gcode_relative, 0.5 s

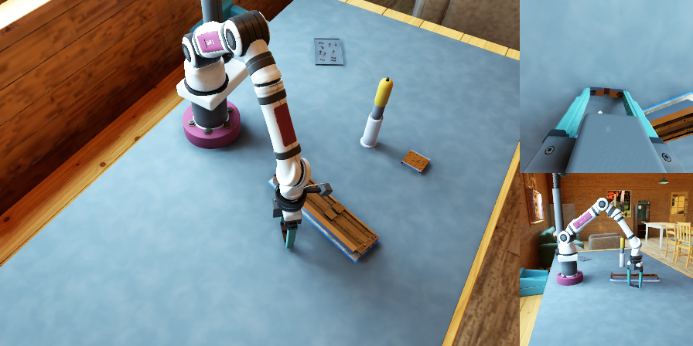R 374 -191 15, -1 0 -100, -68 74 0, 61. Camera 606 -670 946, -33 51 -80, 84 55 0

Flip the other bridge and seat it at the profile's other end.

G91 G1 X19.2 Y7.0 Z34.7 A-0.1 B-0.1 C-6.0 S50.9
